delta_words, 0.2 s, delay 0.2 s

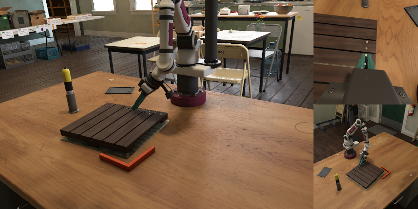R -118 443 1053, -55 78 28, 47 2 88, 6. Camera 506, -3 38 92, 100 7 0

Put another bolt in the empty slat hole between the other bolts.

R left 1 down 1 near 1 tipaway 0 open 15
